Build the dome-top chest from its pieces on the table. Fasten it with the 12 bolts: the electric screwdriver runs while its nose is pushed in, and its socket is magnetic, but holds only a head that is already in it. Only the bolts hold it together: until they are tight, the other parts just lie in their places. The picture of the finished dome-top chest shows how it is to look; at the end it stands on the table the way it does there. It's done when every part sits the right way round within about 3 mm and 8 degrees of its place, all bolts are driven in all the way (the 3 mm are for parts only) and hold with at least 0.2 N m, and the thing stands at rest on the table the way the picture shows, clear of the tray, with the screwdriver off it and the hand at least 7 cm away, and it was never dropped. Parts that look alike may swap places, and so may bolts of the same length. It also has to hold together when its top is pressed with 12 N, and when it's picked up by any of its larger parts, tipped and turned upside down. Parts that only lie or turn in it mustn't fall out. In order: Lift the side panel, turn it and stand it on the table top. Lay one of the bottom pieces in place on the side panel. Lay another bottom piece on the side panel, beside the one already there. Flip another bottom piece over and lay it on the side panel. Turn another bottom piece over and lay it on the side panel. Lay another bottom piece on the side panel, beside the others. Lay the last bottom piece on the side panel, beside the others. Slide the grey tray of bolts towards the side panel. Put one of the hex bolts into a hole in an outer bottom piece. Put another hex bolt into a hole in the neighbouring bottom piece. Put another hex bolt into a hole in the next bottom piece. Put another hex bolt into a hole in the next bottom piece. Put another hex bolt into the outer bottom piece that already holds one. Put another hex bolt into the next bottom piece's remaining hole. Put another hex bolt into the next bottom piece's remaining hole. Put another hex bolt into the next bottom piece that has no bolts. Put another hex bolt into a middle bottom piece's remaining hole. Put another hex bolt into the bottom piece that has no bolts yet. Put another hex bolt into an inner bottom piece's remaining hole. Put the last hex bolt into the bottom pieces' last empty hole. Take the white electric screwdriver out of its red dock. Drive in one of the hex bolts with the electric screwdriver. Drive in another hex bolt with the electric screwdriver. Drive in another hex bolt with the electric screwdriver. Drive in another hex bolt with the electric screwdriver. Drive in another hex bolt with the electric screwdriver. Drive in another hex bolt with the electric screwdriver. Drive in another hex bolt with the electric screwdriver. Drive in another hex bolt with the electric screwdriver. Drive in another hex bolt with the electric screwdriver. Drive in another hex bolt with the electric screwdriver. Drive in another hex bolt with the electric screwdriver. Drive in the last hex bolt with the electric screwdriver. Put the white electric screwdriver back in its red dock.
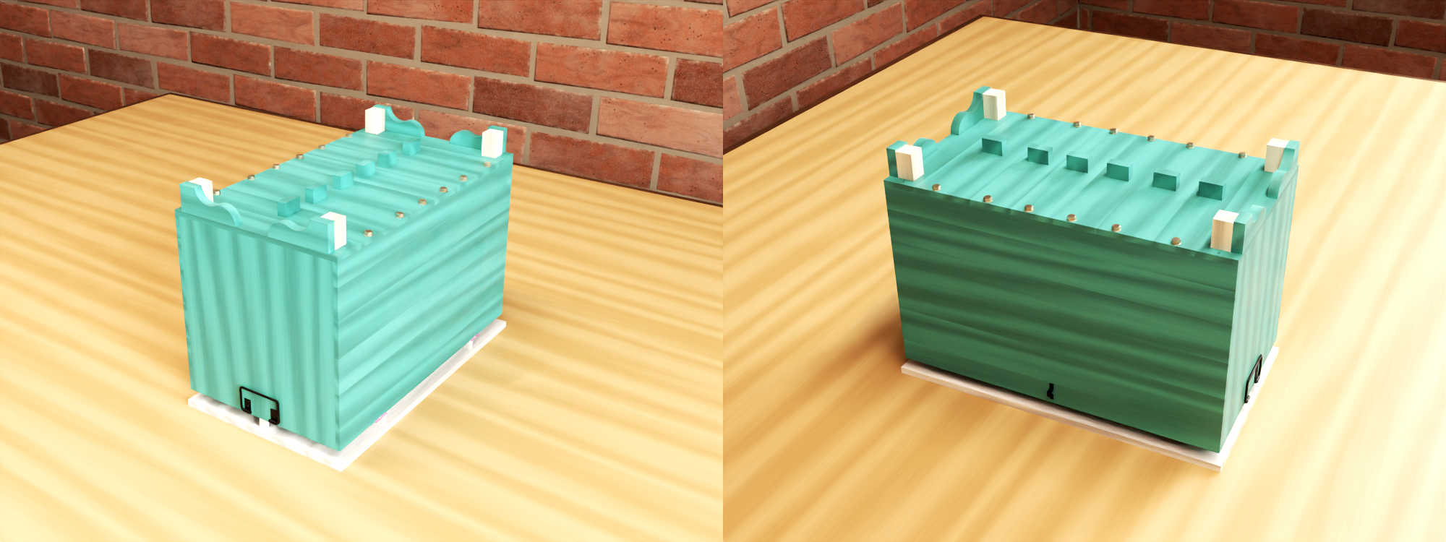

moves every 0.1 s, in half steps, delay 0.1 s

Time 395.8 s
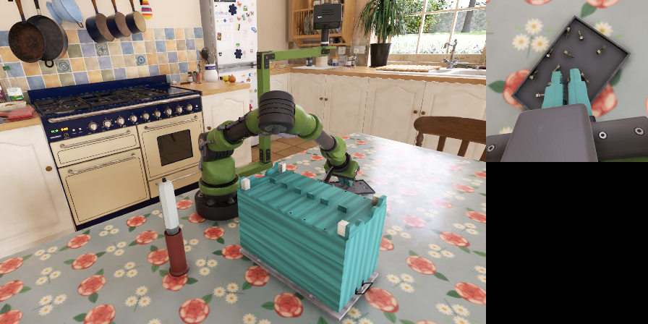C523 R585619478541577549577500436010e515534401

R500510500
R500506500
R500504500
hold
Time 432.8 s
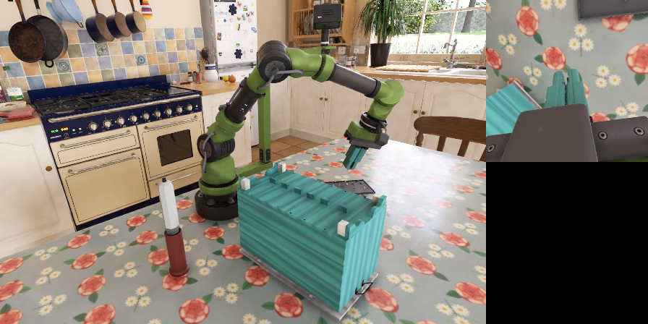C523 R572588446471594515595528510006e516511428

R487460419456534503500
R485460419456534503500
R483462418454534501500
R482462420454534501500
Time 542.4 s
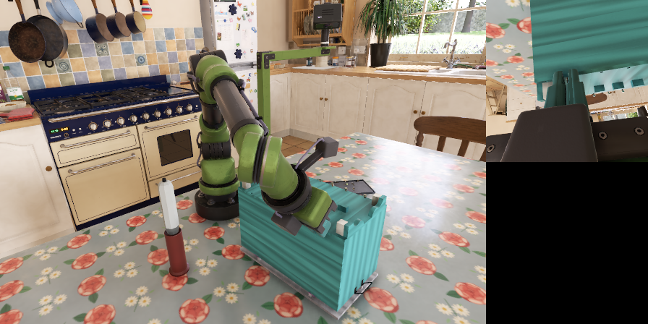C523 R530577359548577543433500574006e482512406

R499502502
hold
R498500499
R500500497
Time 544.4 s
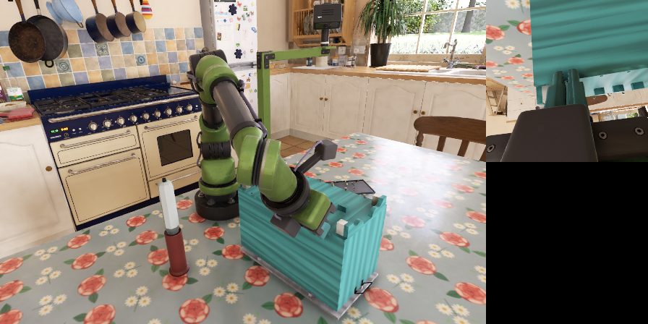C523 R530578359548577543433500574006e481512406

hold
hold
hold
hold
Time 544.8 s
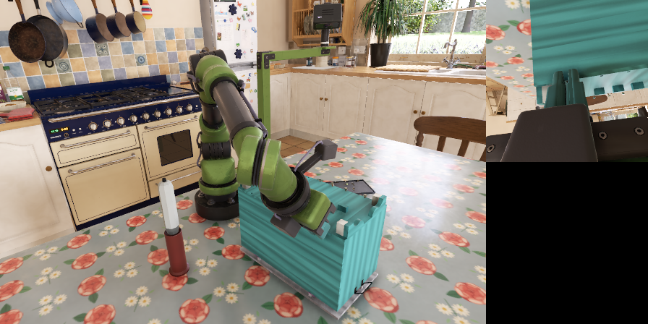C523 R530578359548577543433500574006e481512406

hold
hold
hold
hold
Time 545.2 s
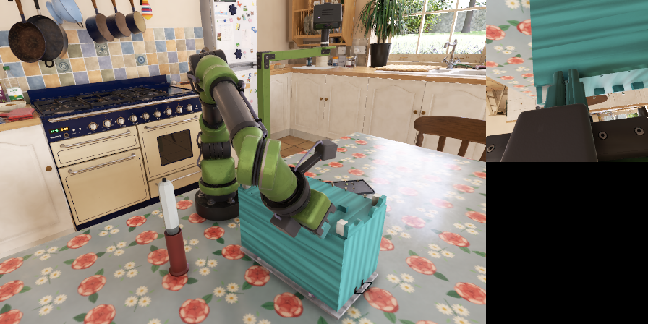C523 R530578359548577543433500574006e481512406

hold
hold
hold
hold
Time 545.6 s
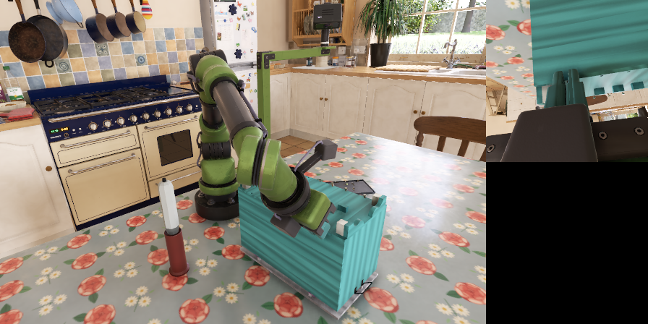C523 R530578359548577543433500574006e481512406

hold
hold
hold
hold
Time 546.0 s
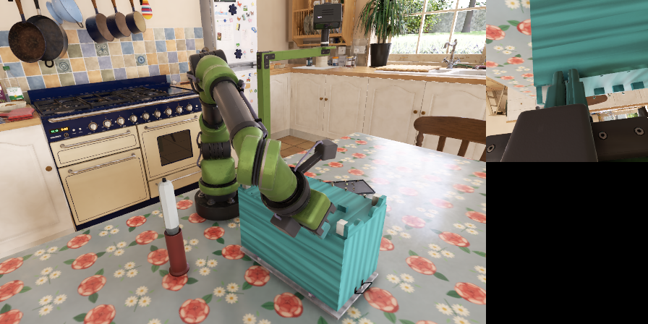C523 R530578359548577543433500574006e481512406

hold
hold
hold
hold
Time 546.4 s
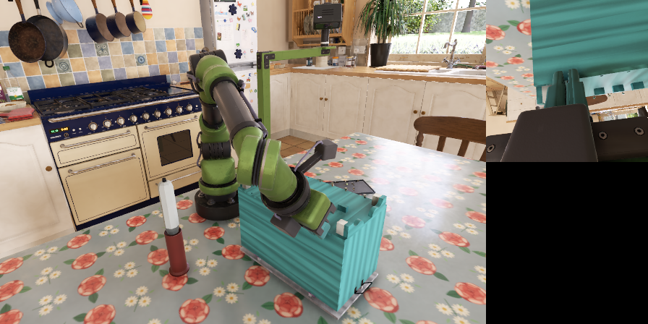C523 R530578359548577543433500574006e481512406

hold
hold
hold
hold
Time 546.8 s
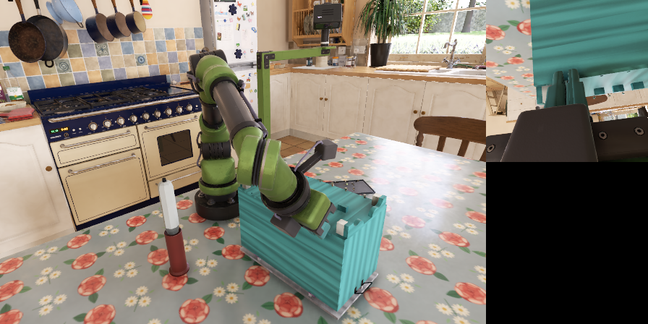C523 R530578359548577543433500574006e481512406

hold
hold
hold
hold
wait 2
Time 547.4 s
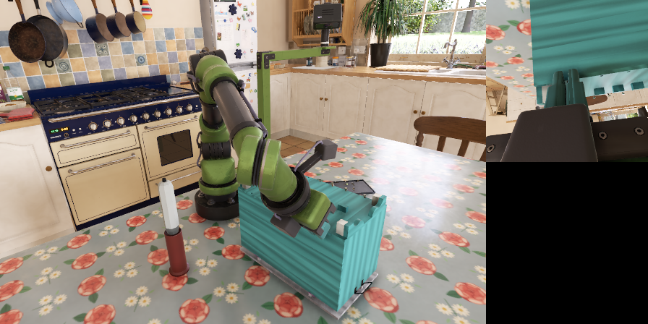C523 R530578359548577543433500574006e481512406

hold
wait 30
R500500500500500500515
R500500500500500500504
hold
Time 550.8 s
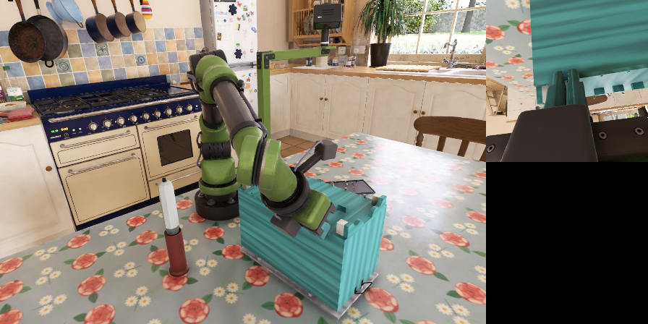C523 R530578359548577543433500574006e481512406

hold
hold
hold
hold
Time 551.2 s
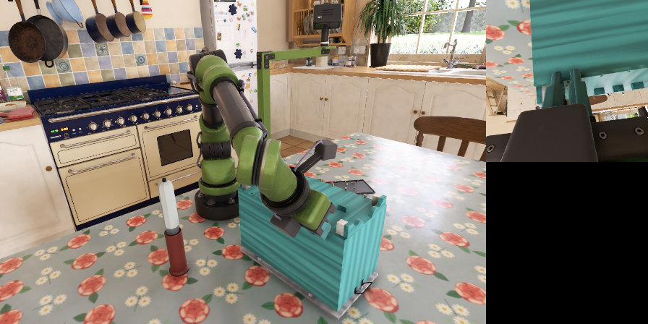C523 R530578359548577543433500574010e481512406

hold
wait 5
R498490496
R493470492
R491448499498496503500
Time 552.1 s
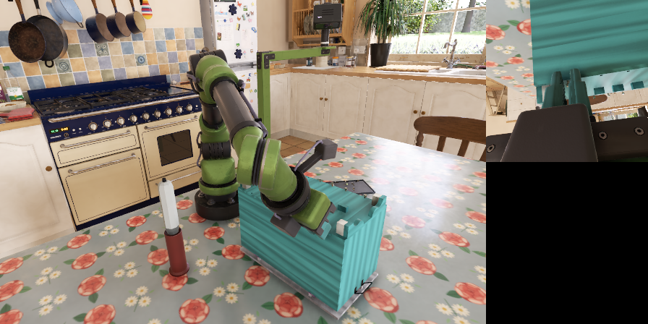C523 R530578359548577543433500574010e481512406

R495432516490488507500
R508438543482480514500
R522458568476474519500
R532480585473472523500
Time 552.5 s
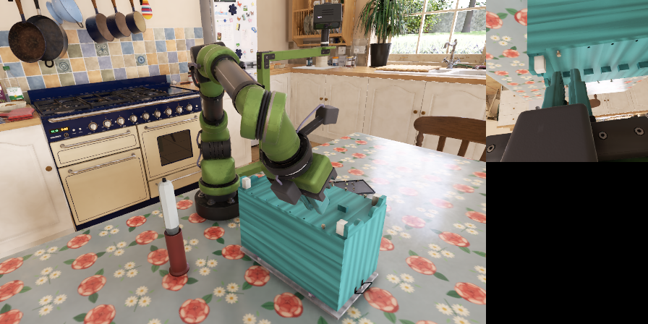C523 R529565362540582540427502569010e482507412

R534492589471470523500
R537500589469470522500
R538504587470470520500
R537508589470472518500
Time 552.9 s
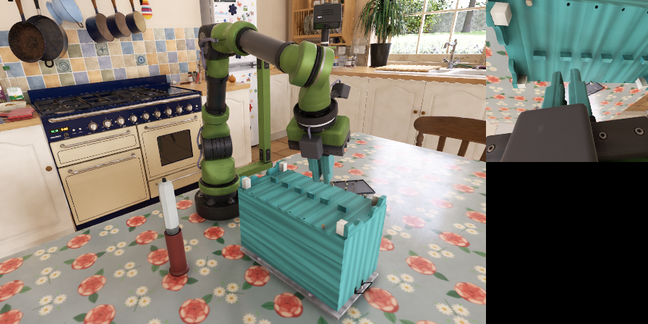C523 R536563381519595527414502551010e485498431

R537510589471472516500
R537514589469472515500
R536518586469470515500
R536520586469470512500
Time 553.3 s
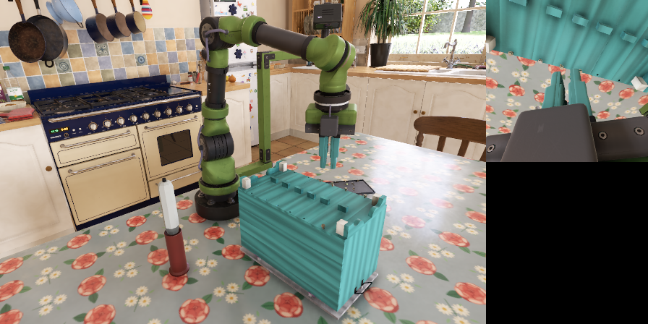C523 R544565400503600506405501532010e484494446

R538524587470472510500
R537528589471472509500
R538532587472470507500
R538534587472468504500
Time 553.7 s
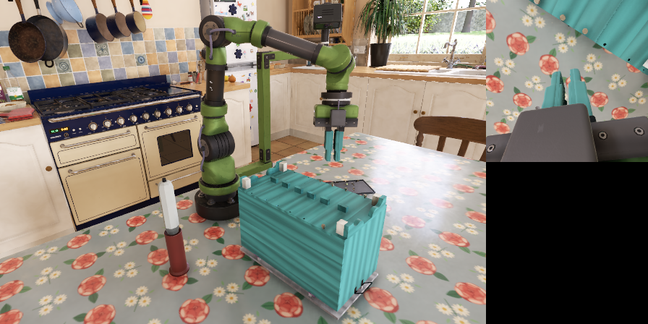C523 R551570419496599483401498511010e483493454

R536534586474468501500
R536536586476468499500
R536542586477466498500
R537544584481466496500
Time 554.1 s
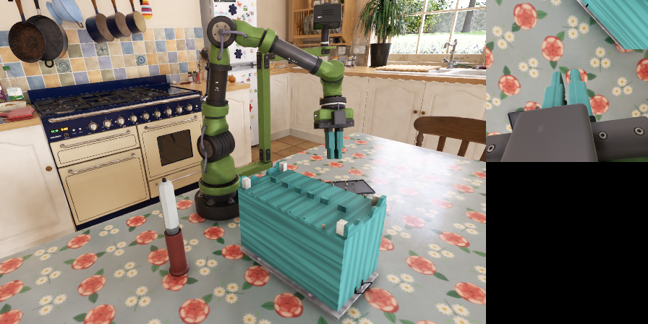C523 R559578438501593463401496488010e487493454

R536546583482466494500e557514487
R535546585483464493500
R535548585485464489500
R535552585488464489500
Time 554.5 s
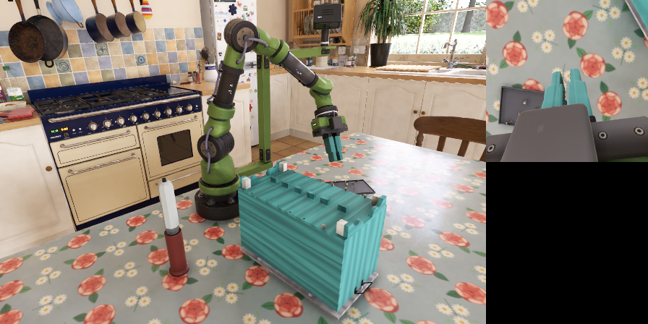C523 R566588456515586452407496463010e500496452

R535558585490464490500
R529562578491466489500
R525568568494468488500
R517566547494474491500
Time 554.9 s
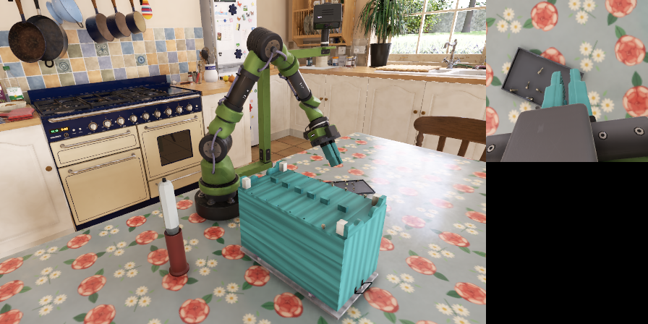C523 R573600474535580452420499441010e515503457

R509556524496482495500e545534513
R505538506497490498500
R501518498
hold
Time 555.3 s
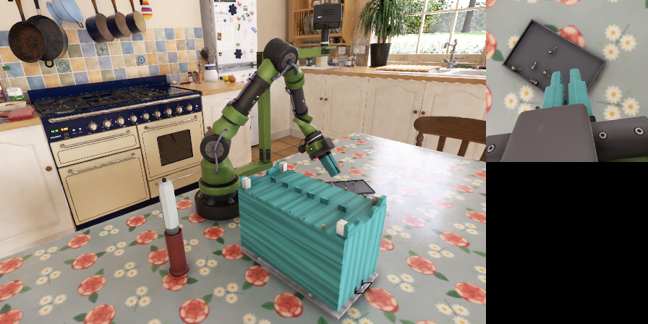C523 R576612481545577454429500430010e525510461

hold
hold
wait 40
R500502500
R500514500
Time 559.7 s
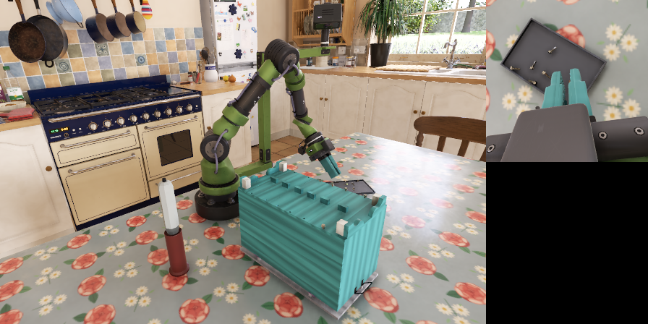C523 R576612481545577454429500430010e525510461

R500526500
R499530502
R499528502
R500522500
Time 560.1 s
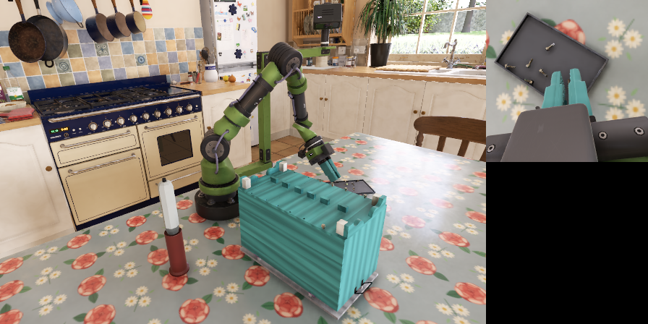C523 R576617481545577454429500430010e528513462

R501514498
R500508500
R500506500
R500506500
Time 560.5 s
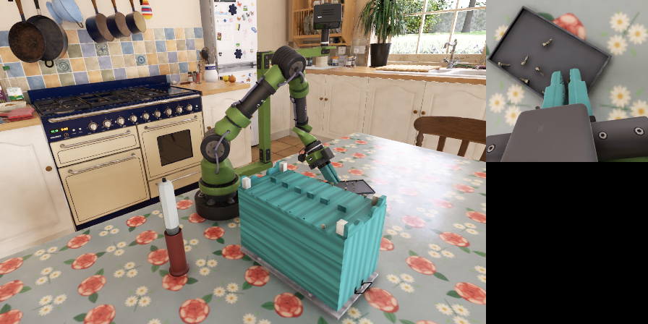C523 R576620481545577454429500430010e530515463

hold
hold
R502500501500498500490
hold
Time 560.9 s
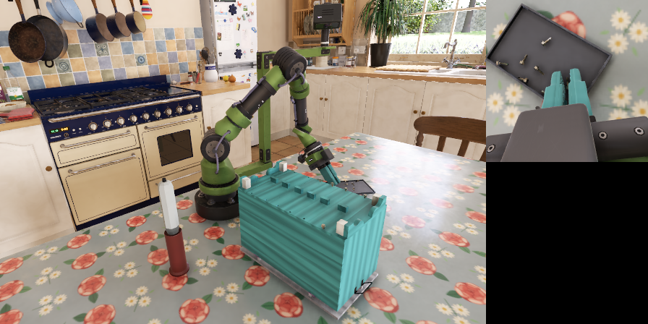C523 R576621481545577454429500430010e531515463

R500500500
hold
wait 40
R500496500
R500478500
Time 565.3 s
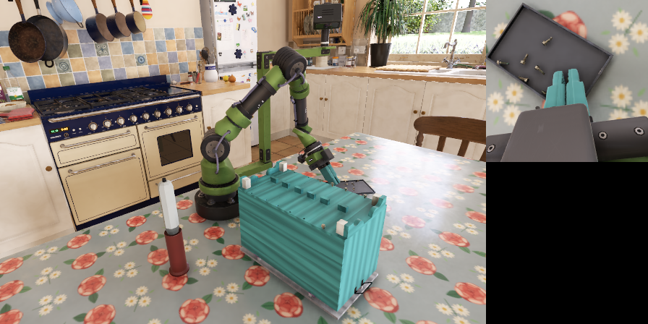C523 R576621481546577455430500429006e530515463

R501458498500502500500
R498436489502506501500
R492420477502510504500
R483418455504518508500
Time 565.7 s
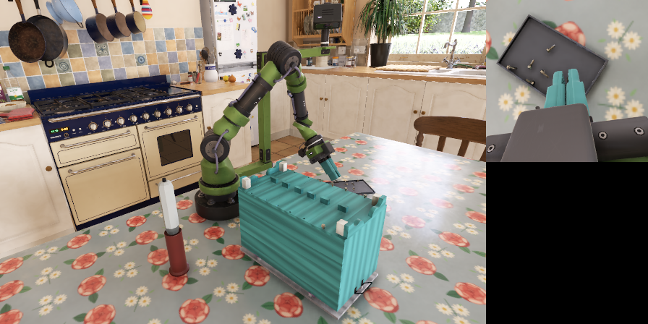C523 R576613480545577454428500430006e525510461

R476426438507528510500
R473434428509532511500
R471440424510534510500
R469446420513536509500
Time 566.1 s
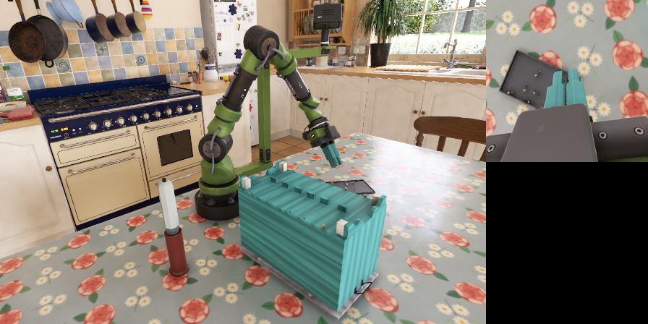C523 R571596468531582452417498444006e509500454

R469450418515536511500
R467454419516536509500
R466456418517536507500
R466458418518536506500
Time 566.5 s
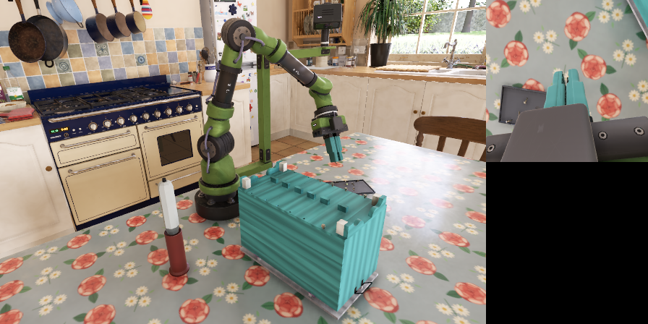C523 R565585451513589456406497467006e495495453

R465460420519534504500
R462462420520534503500
R460462419523532499500
R459464418524532498500
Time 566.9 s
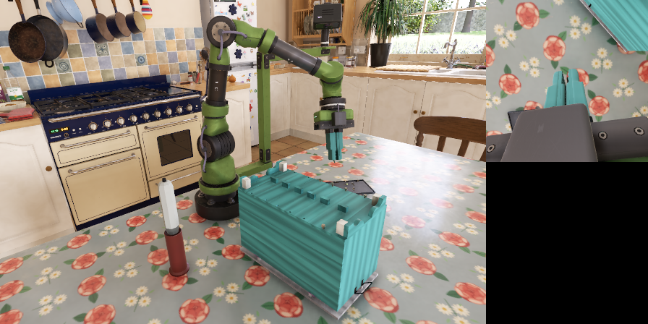C523 R557576433500595468400497491006e485493455

R457466419525530496500
R459470420525530493500
R456474421526528492500
R455480420526528492500
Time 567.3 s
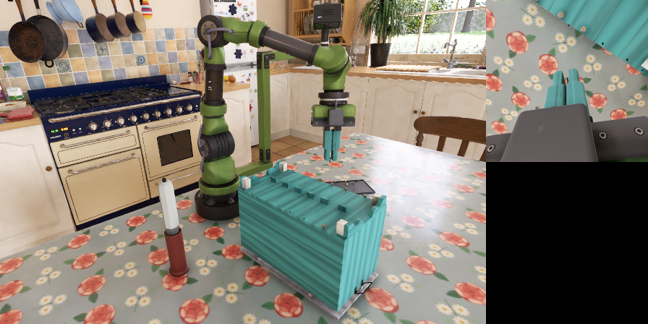C523 R549569416498599486401500514006e482493455

R450484419525528489500
R449488418527528487500
R449490418525528486500
R449496421525526486500
